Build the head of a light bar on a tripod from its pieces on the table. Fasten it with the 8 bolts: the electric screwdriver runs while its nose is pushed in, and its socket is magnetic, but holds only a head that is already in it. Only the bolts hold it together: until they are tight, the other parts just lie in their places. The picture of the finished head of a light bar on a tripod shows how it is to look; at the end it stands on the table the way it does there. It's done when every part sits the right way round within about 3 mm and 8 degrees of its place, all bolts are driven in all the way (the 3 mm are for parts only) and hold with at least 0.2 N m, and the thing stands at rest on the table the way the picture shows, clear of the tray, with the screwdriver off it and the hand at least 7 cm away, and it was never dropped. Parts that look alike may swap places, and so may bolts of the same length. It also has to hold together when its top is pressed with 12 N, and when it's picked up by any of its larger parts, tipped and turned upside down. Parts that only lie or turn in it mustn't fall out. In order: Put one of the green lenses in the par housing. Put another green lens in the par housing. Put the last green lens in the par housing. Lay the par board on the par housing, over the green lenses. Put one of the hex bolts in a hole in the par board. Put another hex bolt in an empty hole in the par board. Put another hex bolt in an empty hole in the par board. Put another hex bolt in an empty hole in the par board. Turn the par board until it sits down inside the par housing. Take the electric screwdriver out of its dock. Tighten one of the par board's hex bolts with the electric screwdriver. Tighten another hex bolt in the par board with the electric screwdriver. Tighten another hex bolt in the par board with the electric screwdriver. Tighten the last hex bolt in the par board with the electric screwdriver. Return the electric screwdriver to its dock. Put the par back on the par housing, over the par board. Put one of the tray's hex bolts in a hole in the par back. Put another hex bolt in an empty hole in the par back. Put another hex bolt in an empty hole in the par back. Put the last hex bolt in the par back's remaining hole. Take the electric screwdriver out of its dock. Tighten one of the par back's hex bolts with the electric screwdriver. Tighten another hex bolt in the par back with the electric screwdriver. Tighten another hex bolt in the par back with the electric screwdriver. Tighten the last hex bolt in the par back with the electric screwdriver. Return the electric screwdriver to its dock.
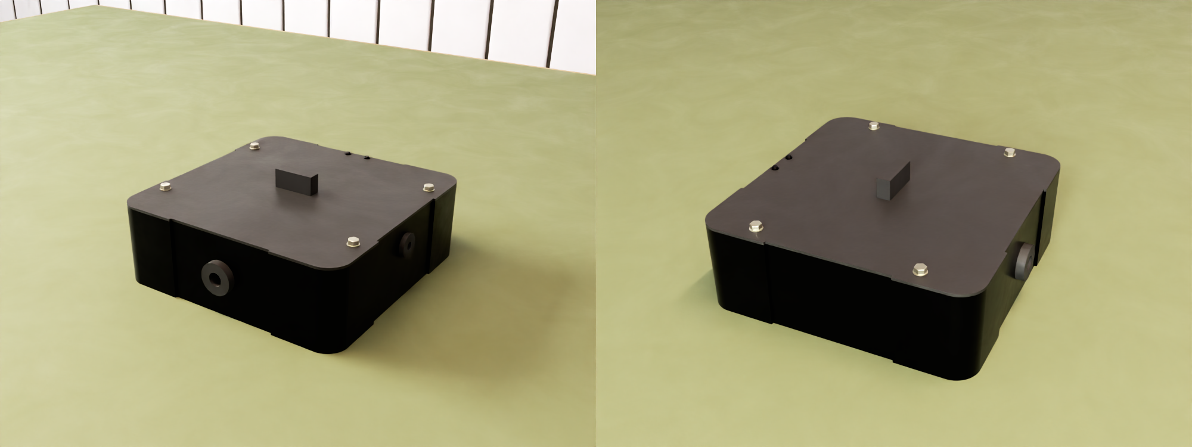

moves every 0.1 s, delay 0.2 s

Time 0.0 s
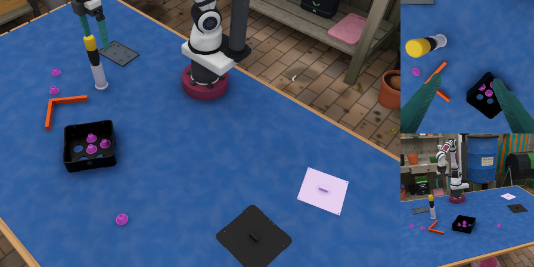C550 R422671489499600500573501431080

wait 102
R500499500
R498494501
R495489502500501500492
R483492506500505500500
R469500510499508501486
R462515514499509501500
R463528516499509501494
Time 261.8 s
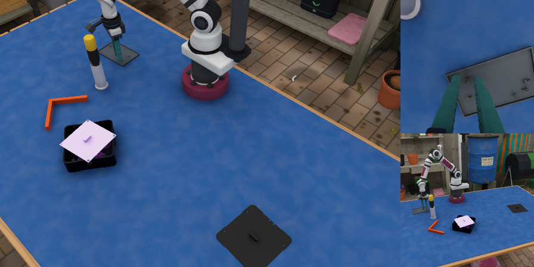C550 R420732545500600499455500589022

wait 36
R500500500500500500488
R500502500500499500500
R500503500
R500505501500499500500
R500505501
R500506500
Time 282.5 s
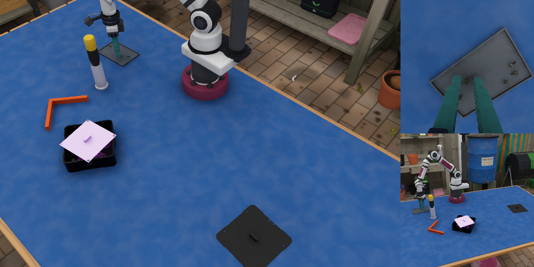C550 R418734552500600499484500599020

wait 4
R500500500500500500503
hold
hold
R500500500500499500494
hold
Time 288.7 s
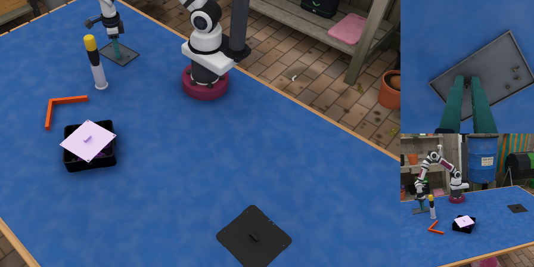C550 R417736552500600499479501598012

R500503500
R500500500
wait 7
R500500500500500500488
hold
hold
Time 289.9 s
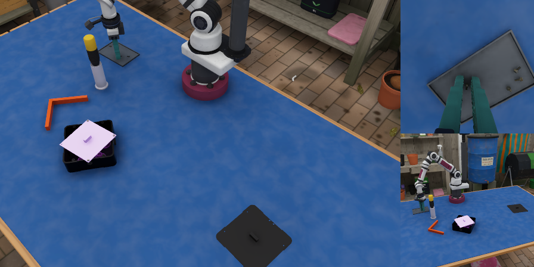C550 R417737552500600499479501598012

hold
hold
hold
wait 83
R500499500
R500493500
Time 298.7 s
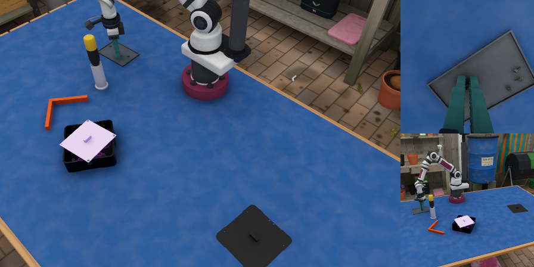C550 R417737552500600499479501598006

R499485499500498500500
R497476495500491499500
R495470490500482499500
R494465486500475500500
R494462484500471500500
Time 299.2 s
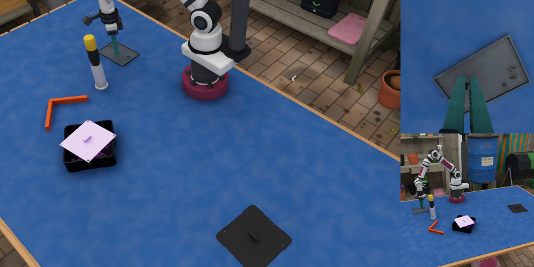C550 R417731551500600499474501597006

R494461483500468499500
R493462482499466499500
R493464481499465499500
R494465480499465500500
R494467479499465500500
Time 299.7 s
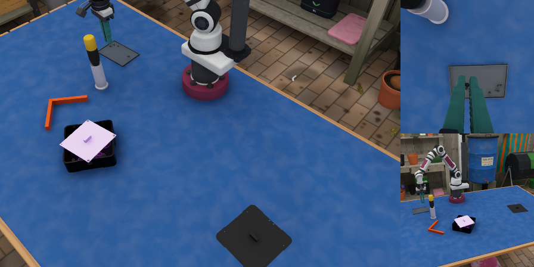C550 R414710542500600500426500567006

R495470479499465499500
R495472480500465499500
R495473481500465499500
R494473481499465500500
R495473481499466500500
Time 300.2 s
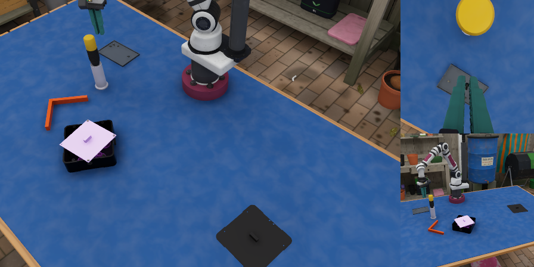C550 R412694532500600501401500512006

R496473480499466500500
R496472479500465499500
R496472480500465499500
R496473480499466500500
R495475480499466500500
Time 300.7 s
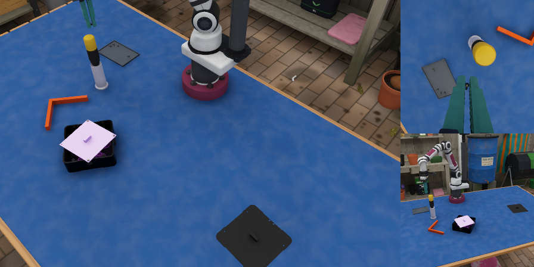C550 R410680522500600501412501452006

R496478480500465500500
R497483480500465499500
R498489480499466499500
R499495481499468500500
R499498482500470500500
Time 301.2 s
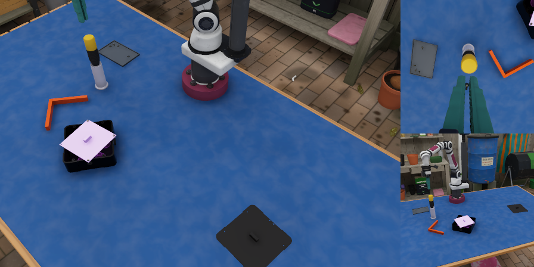C550 R408669513500600502450501413006

R500499483500473500500
R500500486500477500500
R500500489499482500500
R499500491499486499500
R497499491500488497500
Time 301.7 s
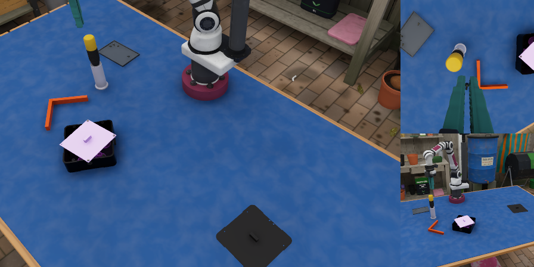C550 R408668505499600502502502400006

R496499491501487496500
R494500488501484494500
R492501485502479492500
R491504482504475490500
R491508480505472490500
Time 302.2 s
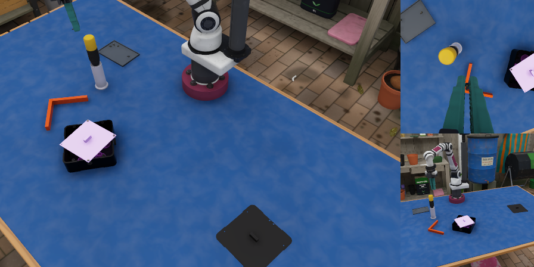C550 R406667499507600503528501404006

R492514479506470490500
R492520478508469490500
R492524477509469491500
R492527476510468492500
R492528476511468493500
